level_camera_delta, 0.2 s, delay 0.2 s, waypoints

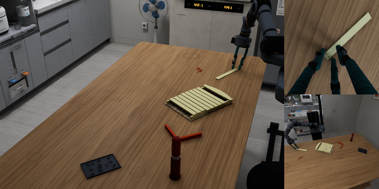R 590 918 1978, -22 96 -19, -71 -29 -65, 40. Base. Camera 945, -1 49 87, 100 2 0

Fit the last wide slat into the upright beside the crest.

R493481490510478491516 B500499500
